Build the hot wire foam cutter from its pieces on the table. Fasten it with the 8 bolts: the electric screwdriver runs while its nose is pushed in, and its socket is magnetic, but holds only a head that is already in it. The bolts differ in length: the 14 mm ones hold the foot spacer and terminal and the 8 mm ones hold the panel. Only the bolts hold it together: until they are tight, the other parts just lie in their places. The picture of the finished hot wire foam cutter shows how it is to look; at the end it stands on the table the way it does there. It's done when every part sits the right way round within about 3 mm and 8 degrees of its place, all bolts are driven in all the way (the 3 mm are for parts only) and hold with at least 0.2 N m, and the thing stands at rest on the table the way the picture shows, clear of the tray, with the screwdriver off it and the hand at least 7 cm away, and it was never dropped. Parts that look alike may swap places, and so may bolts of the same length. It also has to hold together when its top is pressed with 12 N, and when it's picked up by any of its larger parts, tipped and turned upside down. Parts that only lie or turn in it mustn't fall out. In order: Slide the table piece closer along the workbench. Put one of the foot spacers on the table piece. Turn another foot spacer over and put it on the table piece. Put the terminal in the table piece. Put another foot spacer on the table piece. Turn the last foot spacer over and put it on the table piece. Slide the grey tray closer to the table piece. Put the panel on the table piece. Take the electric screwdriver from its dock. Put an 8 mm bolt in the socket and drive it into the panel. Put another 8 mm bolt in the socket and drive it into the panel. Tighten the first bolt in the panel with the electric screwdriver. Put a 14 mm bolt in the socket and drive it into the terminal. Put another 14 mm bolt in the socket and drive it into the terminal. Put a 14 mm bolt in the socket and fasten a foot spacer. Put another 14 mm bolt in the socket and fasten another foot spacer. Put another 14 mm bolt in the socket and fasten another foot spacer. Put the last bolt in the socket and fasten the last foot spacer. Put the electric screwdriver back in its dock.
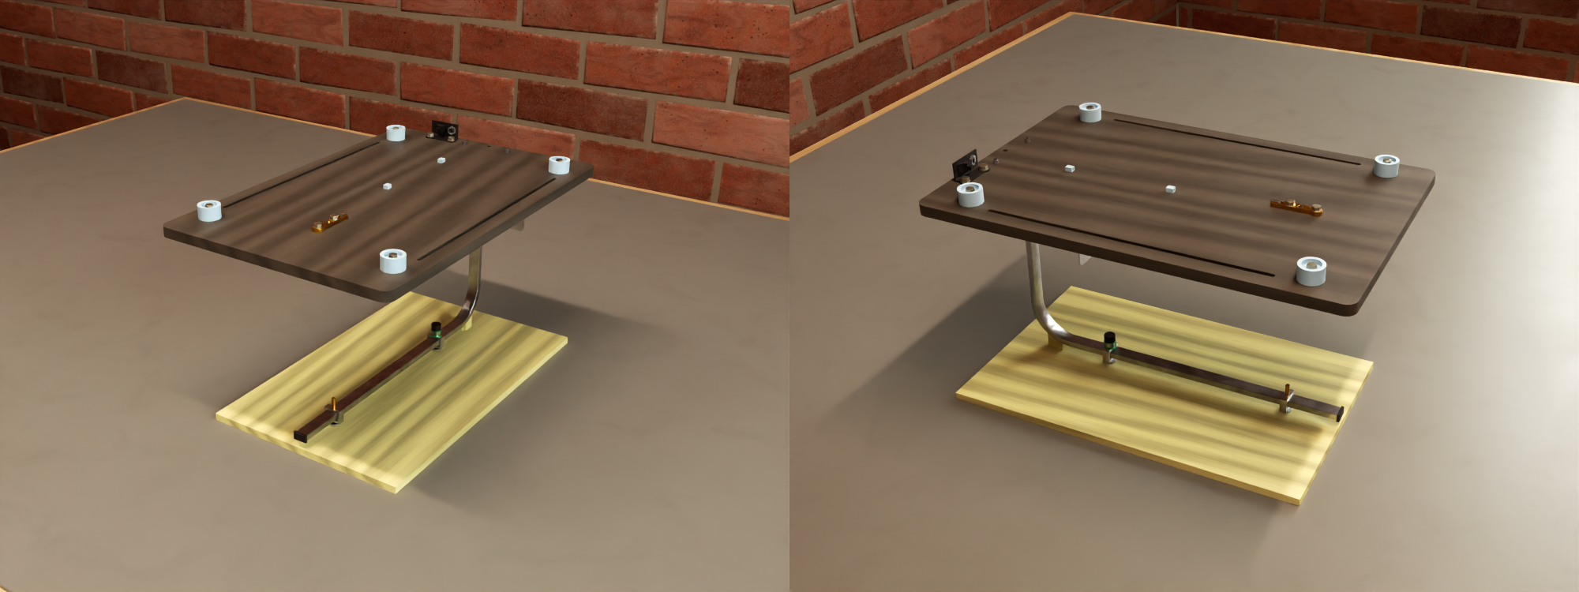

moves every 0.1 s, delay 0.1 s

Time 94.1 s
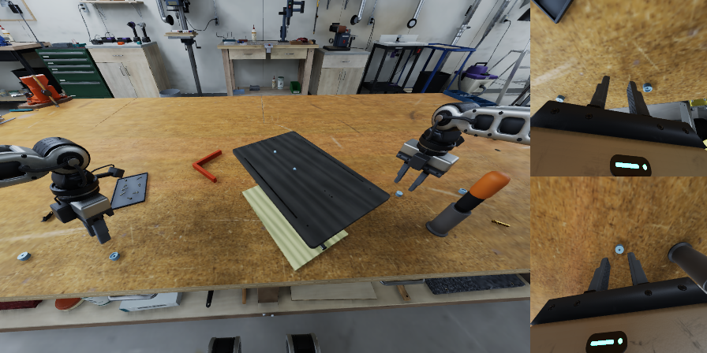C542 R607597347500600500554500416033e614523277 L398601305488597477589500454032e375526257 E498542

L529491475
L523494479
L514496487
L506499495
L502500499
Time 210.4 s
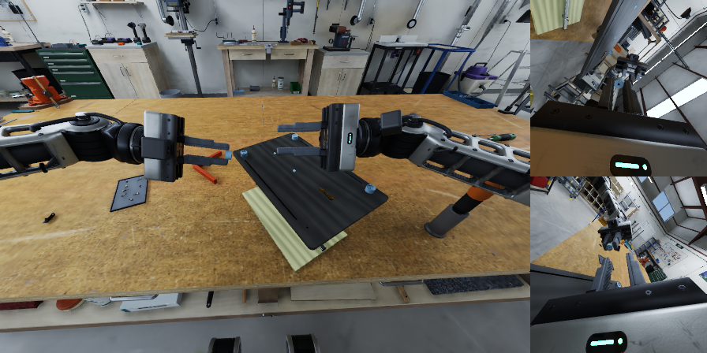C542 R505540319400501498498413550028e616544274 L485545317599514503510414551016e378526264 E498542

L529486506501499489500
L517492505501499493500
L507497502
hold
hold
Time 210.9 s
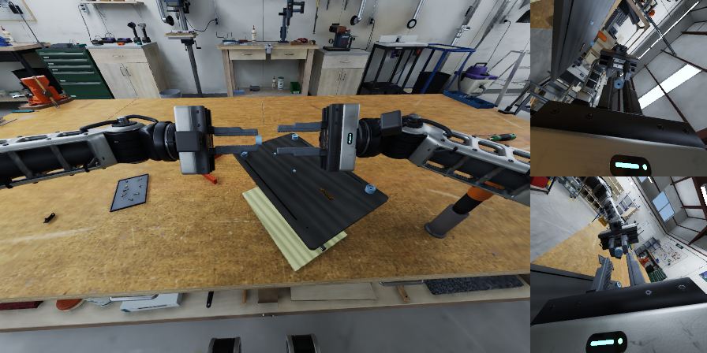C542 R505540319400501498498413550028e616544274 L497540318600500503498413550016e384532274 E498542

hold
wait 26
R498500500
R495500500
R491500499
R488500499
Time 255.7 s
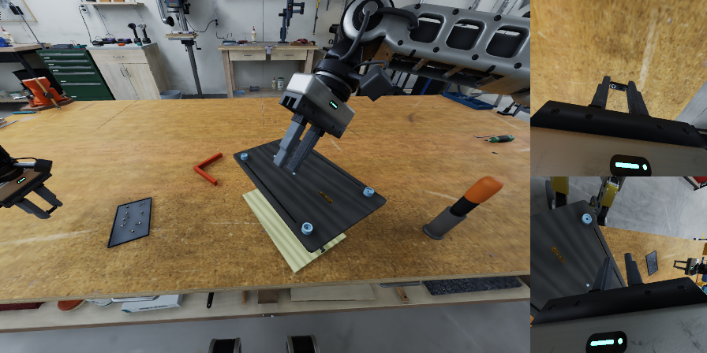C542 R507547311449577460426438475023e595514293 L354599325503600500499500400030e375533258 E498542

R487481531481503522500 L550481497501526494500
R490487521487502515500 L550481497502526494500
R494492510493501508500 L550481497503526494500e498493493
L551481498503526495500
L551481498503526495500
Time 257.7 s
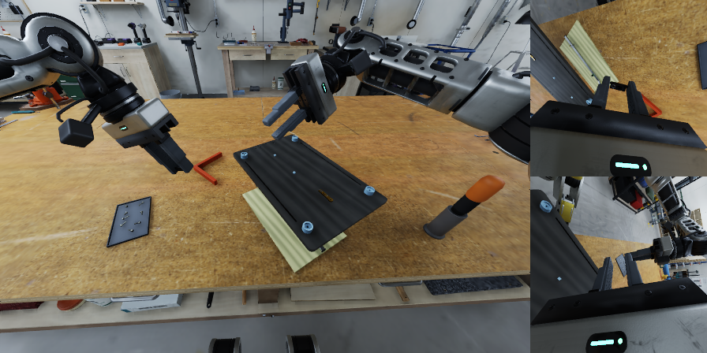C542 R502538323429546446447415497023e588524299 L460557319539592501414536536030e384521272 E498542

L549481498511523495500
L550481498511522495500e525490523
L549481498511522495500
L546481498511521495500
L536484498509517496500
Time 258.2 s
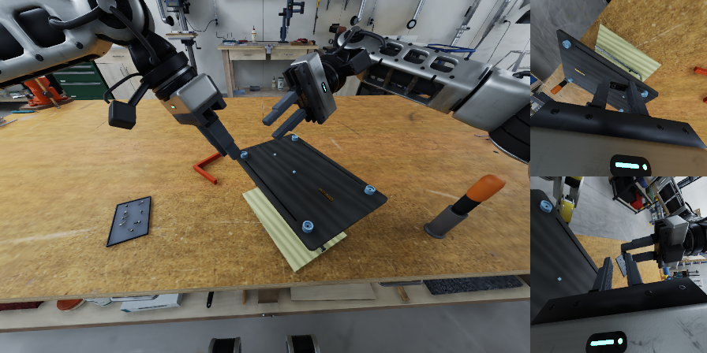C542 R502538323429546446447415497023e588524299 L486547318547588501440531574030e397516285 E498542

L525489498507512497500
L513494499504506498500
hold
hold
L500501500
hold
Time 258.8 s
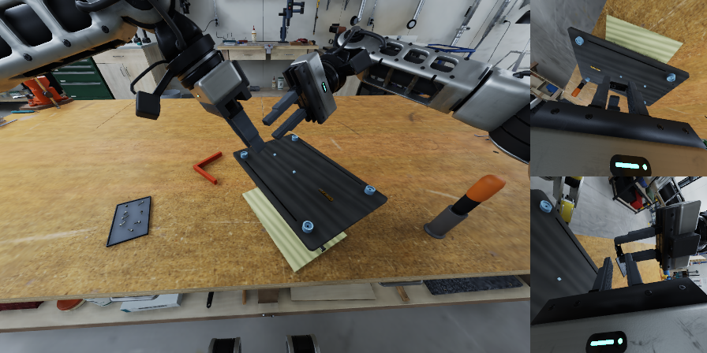C542 R502538323429546446447415497023e588524299 L496543317550586501453526585030e404515290 E498542

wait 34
R499501499
R497502497
R494504495
R492505494
R491505493
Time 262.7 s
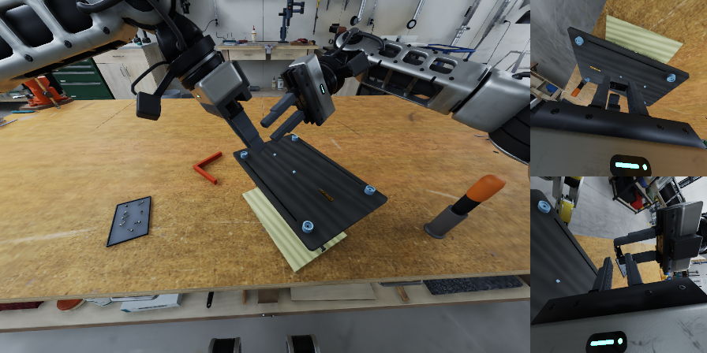C542 R501538322429546446447415497023e588524299 L496543317550586501453526584030e404515290 E498542

R491505493
R492505494500501500500
R494504495
R496503497
R497502498
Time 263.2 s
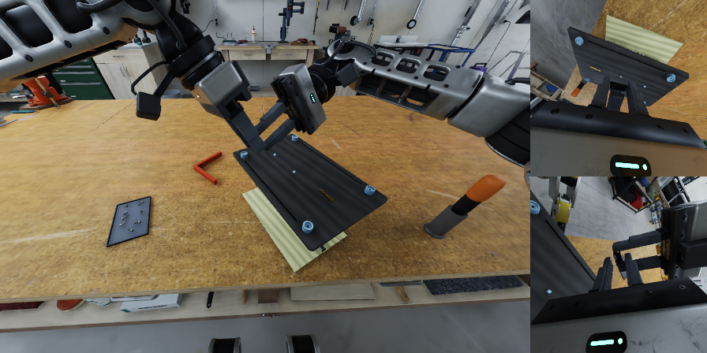C542 R496541318429546447447415498023e588525299 L496543317550586501453526584030e404515290 E498542

R498501499
hold
R500500500500500500478
hold
hold
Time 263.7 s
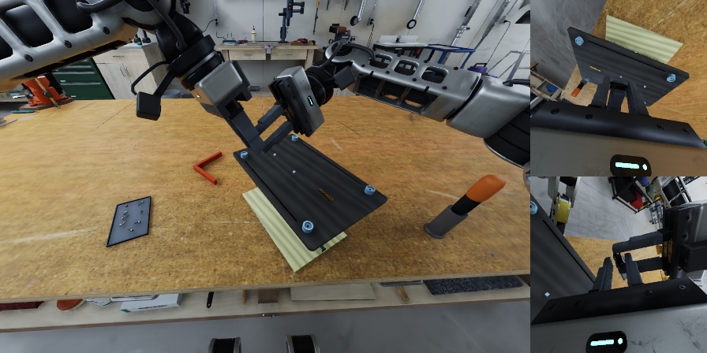C542 R495542318429546447447415498014e588526300 L496543317550586501453526584030e404515290 E498542

hold
hold
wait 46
L500500500500500500514
hold
hold
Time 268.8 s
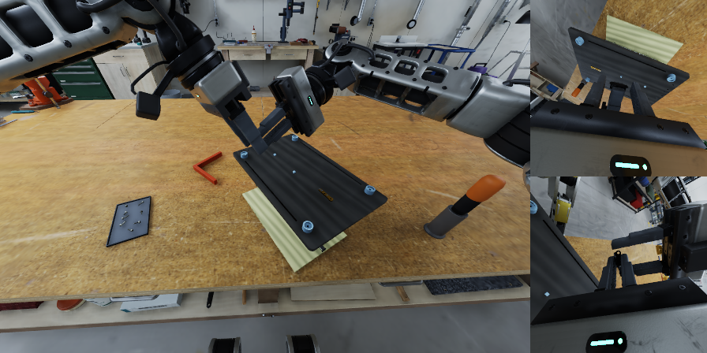C542 R495542318429546447447415498011e588526300 L496543317550586501453526585044e404515290 E498542

hold
R501499500 L499498500
R502498502 L496493500
R505497504501500500500 L492488501
R507496507502499500500 L487484501500499501500
R507498510508496500500 L480488502499497502500e490492491
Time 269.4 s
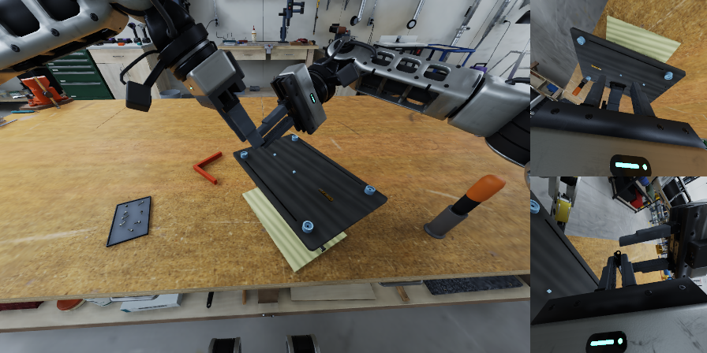C542 R497541319429546447447415497011e588525299 L493539318550586501453526584044e403514289 E498542

R503503514518492500500 L471499505497494503500
R498509517527487500500 L462511508495491505500
R495513521534482499500 L456520510493488507500
R493515523537478498500 L453525512493486507500
R492515524537475497500 L453527512493486508500
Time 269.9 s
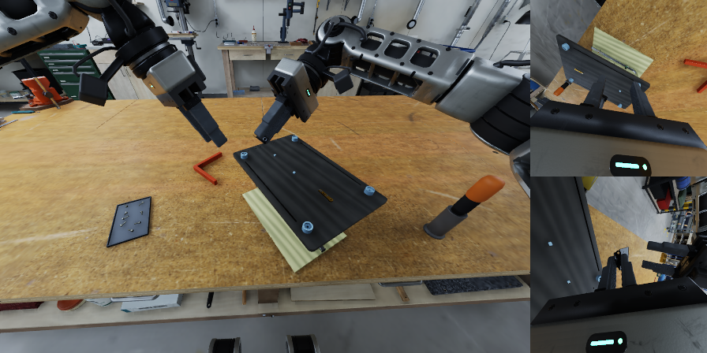C542 R497545328440568457453427450011e582522302 L475543321542591501438528574044e395515283 E498542

R492515524535473495500e473485505 L453527511494486508467e484506485
R493515524534470493500 L454526511495486508500
R493514524532469491500 L453525512495485508500
R493513525529467489500 L453526512495485508500
R494512525526466487500 L452527511496485508500
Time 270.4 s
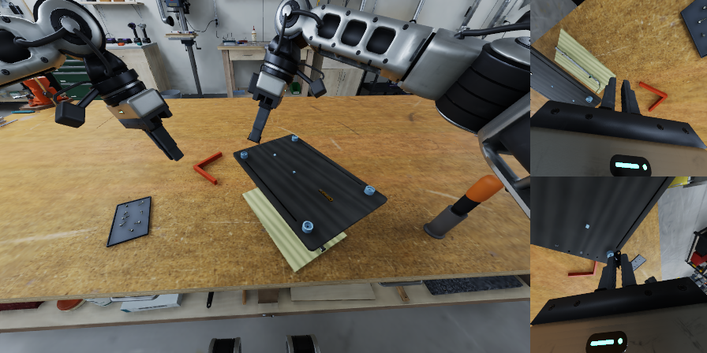C542 R493552341467593483490478403011e567515305 L450557328529596501418525551011e387519276 E498542

R494511524524466485500 L452526511496485508500
R495509521520470485500 L452526511496485508500e492504490
R496508516514477488500 L452526511497485508500
R498505511508485492500 L452526511498485508500
R499502505504493496500 L452526511498485508500
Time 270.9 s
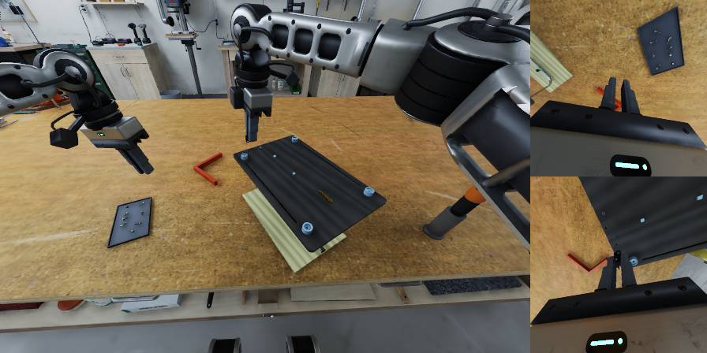C542 R490558352494600506541508409011e552512305 L424572334515599500404515525011e382524270 E498542

R500500501 L452526511498485508500
L453525511499486508500
L459522510500487507500
L469516508500490505500
L480510505500494503500
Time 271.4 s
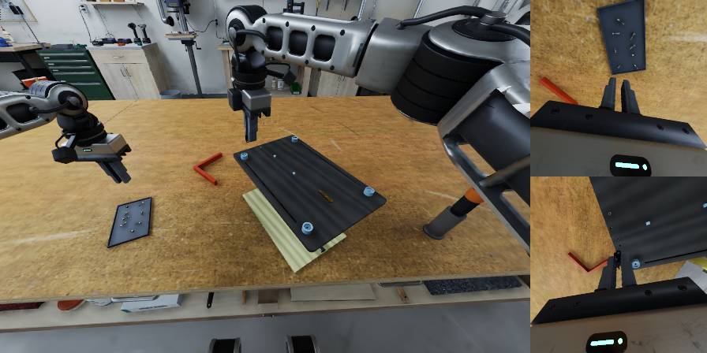C542 R490558352496600509544510411011e550511305 L400585339502600500400502499011e381528269 E498542

L492504502500497502500
hold
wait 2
L500500500
hold
hold
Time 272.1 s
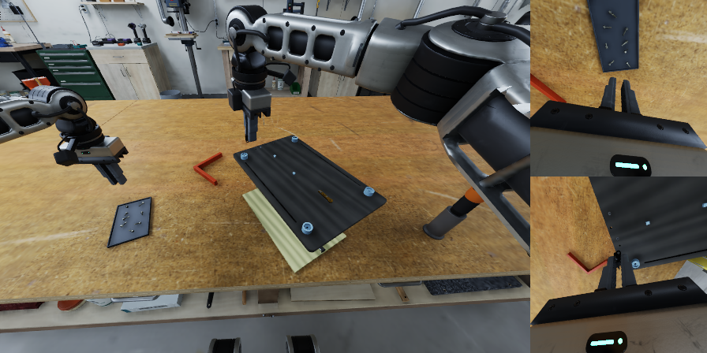C542 R490558352496600508544509411011e550511305 L397587340500600500400500495011e381529270 E498542

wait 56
R500501500500500500509
R500505501500500501500
R500511501499500501509
R500515501499500501509
R500516502500500501509
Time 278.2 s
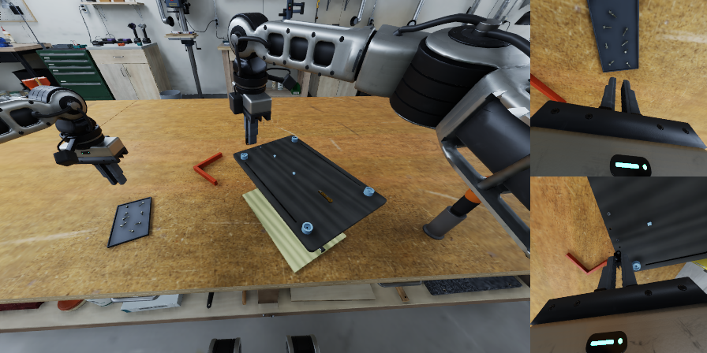C542 R490561353495600508544509411011e551513305 L397587340500600500400500495011e381529270 E498542

R500513501
R500509500500500500509
R500506500
R500505500
R500504500500500500509
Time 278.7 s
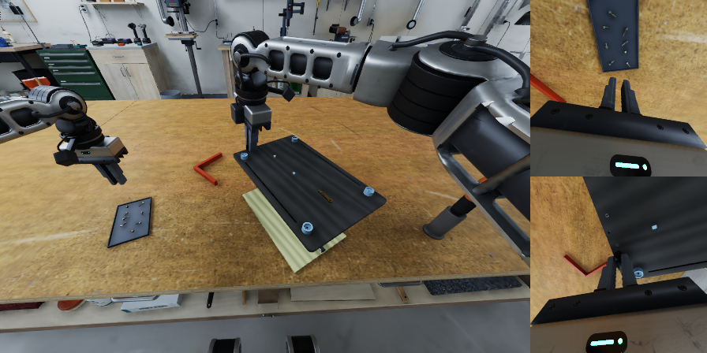C542 R490567353494599508544510411012e552516306 L397587340500600500400500495011e381529270 E498542

R500502500500500500509
R500502500
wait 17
R500502500499500500515
R500502500499500500505
R500501500
hold
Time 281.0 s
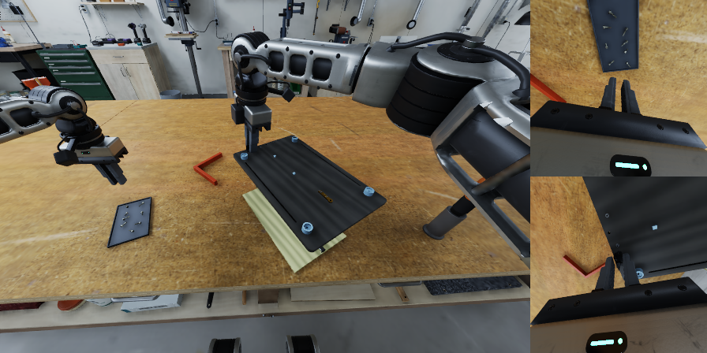C542 R490567353494600507544509411016e552516306 L397587340500600500400500495011e381529270 E498542

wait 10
R500500500
hold
R501499499
R501499498
R501500498
R501500498
hold
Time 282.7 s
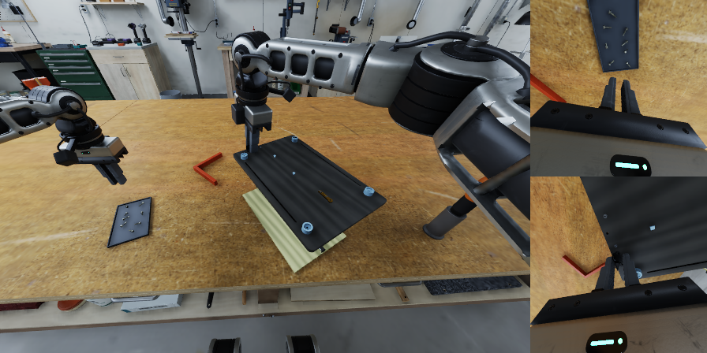C542 R491567352494600507544509411017e552516306 L397587340500600500400500495011e381529270 E498542

R500500500500500500511
R500500500
hold
hold
hold
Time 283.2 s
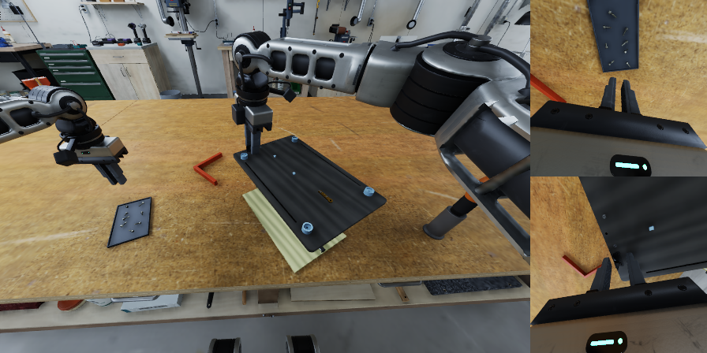C542 R491567352494600507544509411028e553516306 L397587340500600500400500495011e381529270 E498542

R500498500
R500495500
R500492500
R500490500
R500489500
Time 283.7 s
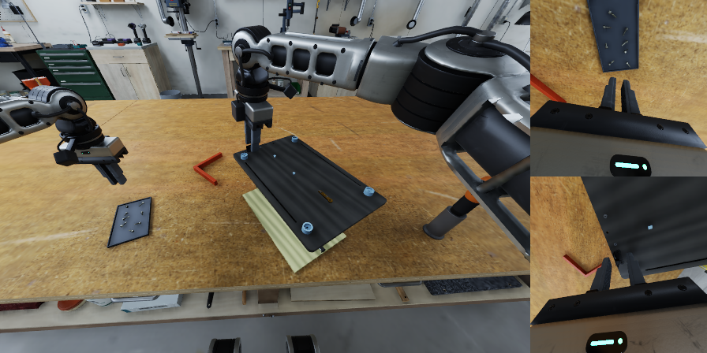C542 R491564352494600507544509411028e553515306 L397587340500600500400500495011e381529270 E498542

R500489500
R499493500
hold
hold
R501500500
hold
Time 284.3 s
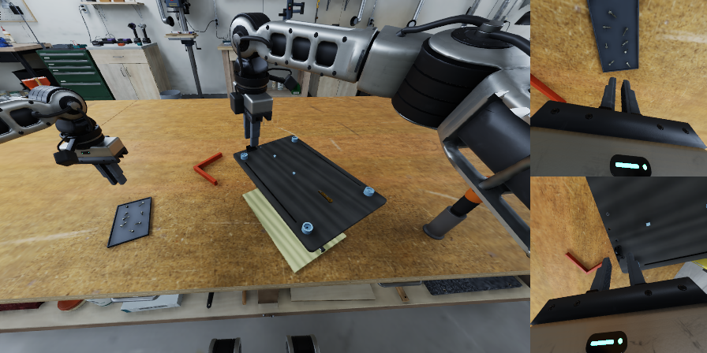C542 R491561352494600507544509411028e552513305 L397587340500600500400500495011e381529270 E498542

hold
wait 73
R501496499
R503491499500501500535
R513488496500503498500
R525490493499504497500
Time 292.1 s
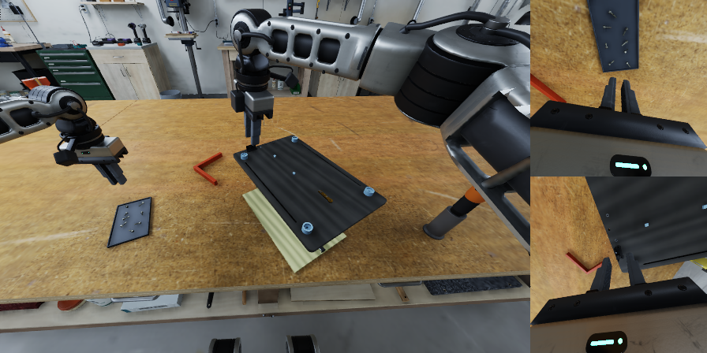C542 R491559352494600507543509410039e552512305 L397587340500600500400500495011e381529270 E498542

R537494489498506495500
R546499486497508494500
R549502485498508493500
R550502484498508493500
R551502484498508493500e537495488
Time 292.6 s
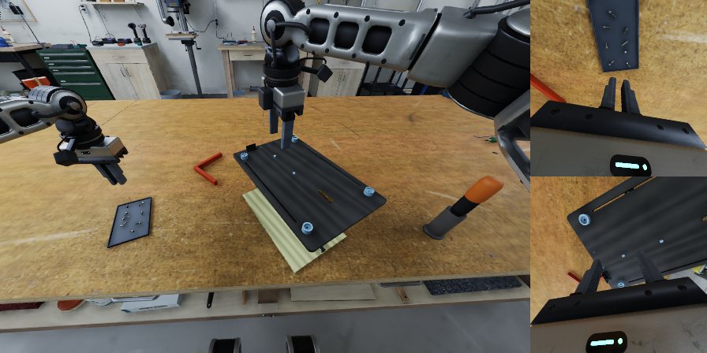C542 R511556346504600505533503406063e569509303 L397587340500600500400500495011e381529270 E498542

R551502485498509493500
R551502485498509493500
R551503485498508493500
R552502485499508493500
R551502484499508493500
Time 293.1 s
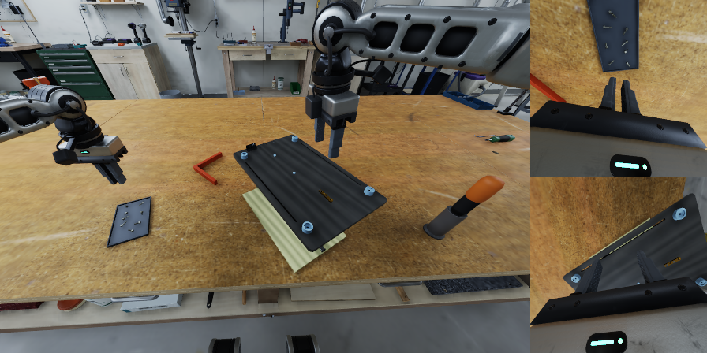C542 R538557338516599501518498402063e588507295 L397586340500600500400500495011e381529270 E498542

R550501484499508492500e529499479
R550501485499508492500e526495477 Le500496500
R550501485499508492500e525494476
R551502485500508492500
R550502485500508492500
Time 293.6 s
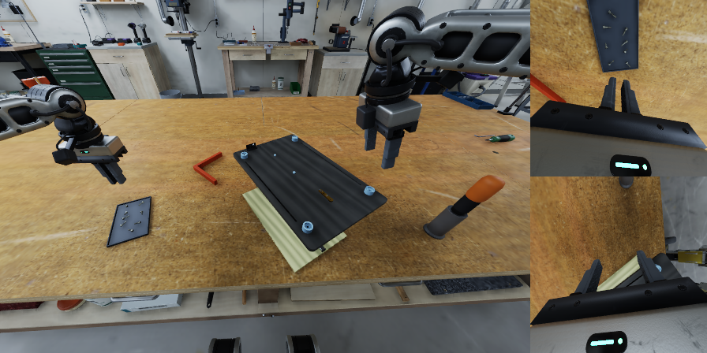C542 R565558329529596496503495400063e604507284 L397586340500600500400500495011e381527270 E498542

R550502485500508493500
R551501485500508492500e522507474
R551501484501508492500
R549502484501507492500
R547502485501507492500
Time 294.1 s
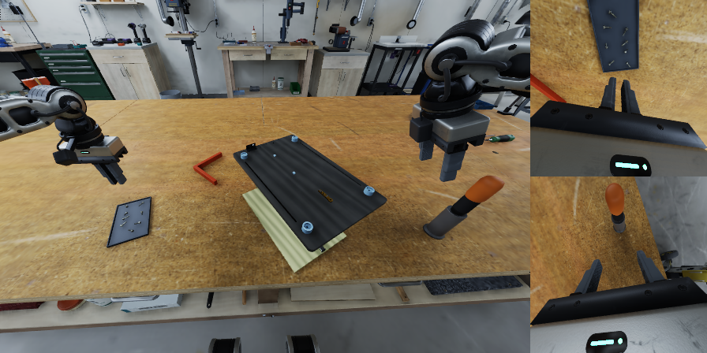C542 R593559321541591492488497401063e616511270 L397586340500600500400500495011e381527270 E498542

R538501488501506494500
R526500491501504496500
R513500495500502497500
R504500499
hold
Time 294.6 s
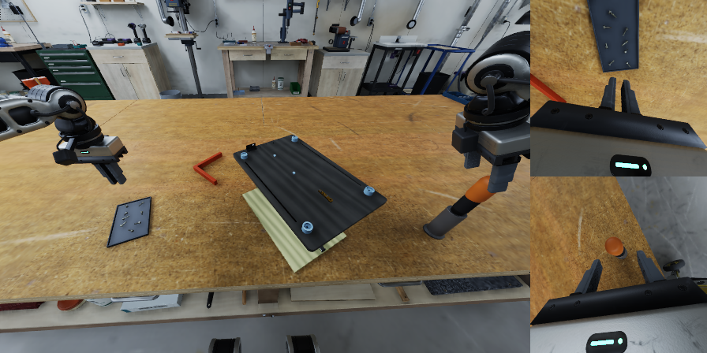C542 R610560315549587489479500402063e623516261 L397586340500600500400500495011e381527270 E498542

hold
hold
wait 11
R503504500
R506509500
R510516499
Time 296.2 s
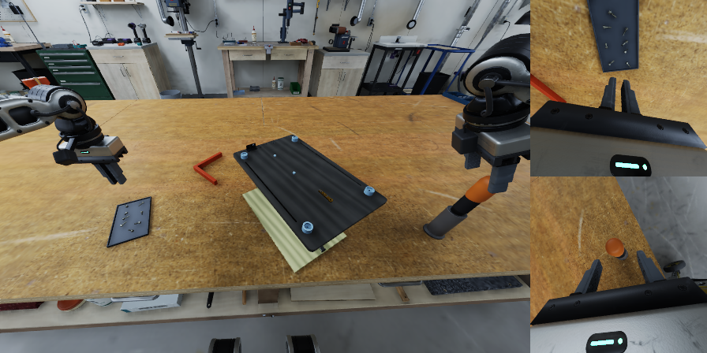C542 R611561315549586489478500402063e623516261 L397586340500600500400500495011e381527270 E498542

R513520499
R514522499
R514522499
R513520499
R511518499
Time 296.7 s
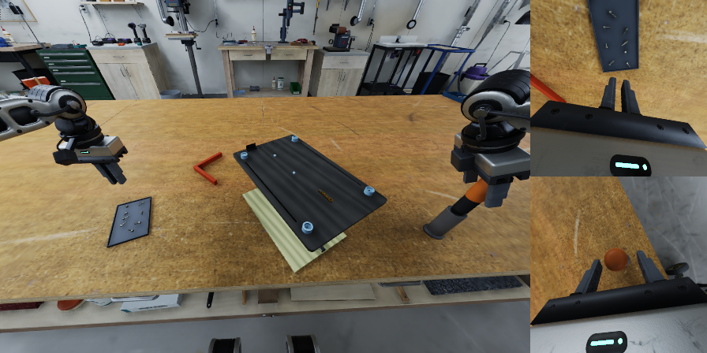C542 R618572315549586489478500402063e625521258 L397586340500600500400500495011e381527270 E498542

R508513499
R505509499
hold
R501502500
R500500500500500500460
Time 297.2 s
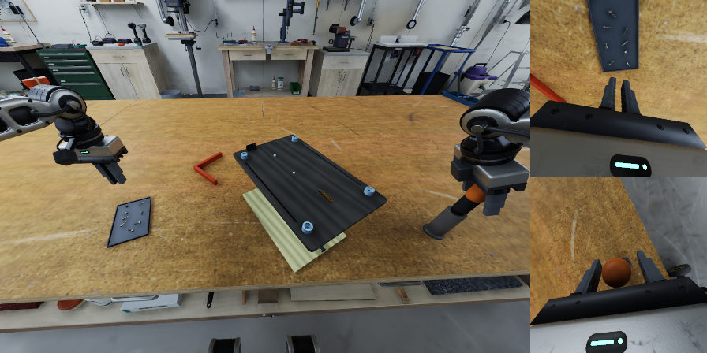C542 R621577314549586489478500402063e625523256 L397586340500600500400500495011e381527270 E498542

R500500500500500500460
R500500500500500500460
hold
R500500500500500500460
R500500500500500500490
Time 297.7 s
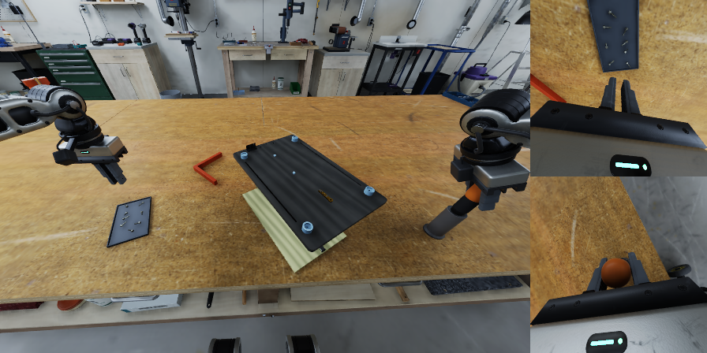C542 R621577314549586489478500402035e625523256 L397586340500600500400500495011e381527270 E498542

R500500500500500500490
R500500500500500500490
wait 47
R500498501 L500500500500498500503
R500493500 L501501499500491500500
R500485500e500494498 L503503498500482500495
R500476500 L504505497500471500500
R500469501 L504506496500462500500
R500466500 L504506495500457500500
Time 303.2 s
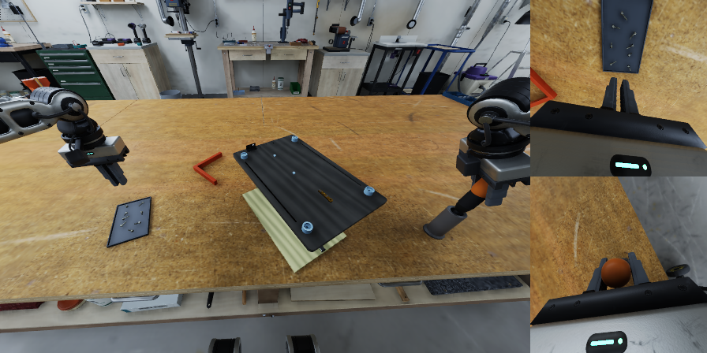C542 R621571314549587489479500402035e625521255 L398587339500600500405500470008e381528269 E498542

R500465500 L505506495500456500500
R498466500e497487501 L505506495501456500500
R495468501e495479502 L505506495501456500500
R488471501e492474503 L504507494500455500500
R480475502e490472506 L504507494500455499500e499499498
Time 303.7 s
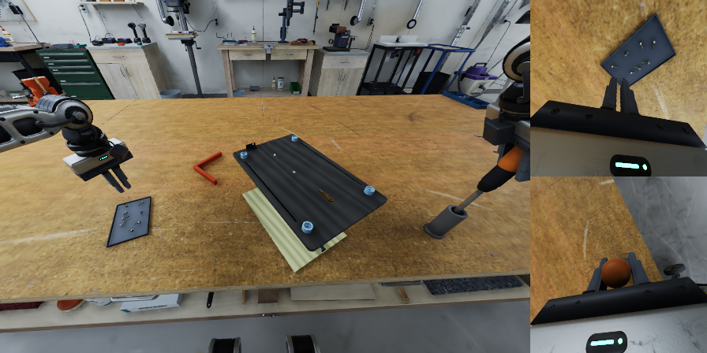C542 R620553315549587489479500402035e624515256 L400590337500600500455500411008e380529267 E498542

R473479503 L504507495500456499500
R471483503e488478511 L505505496500456500500
R476489503 L505507495500456500500
R484493503 L505506495500456500500
R493497501 L505506494500455500500
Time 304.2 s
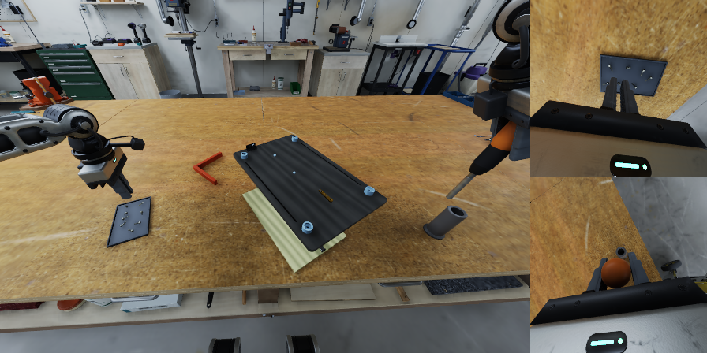C542 R608544316549586489478500402035e618503261 L403594334500600500535500406008e379529266 E498542

L505506494500455500500
L505506495500456500500
L505506495500456500500
L505507495500456500500e499499498
L504506495500456500500
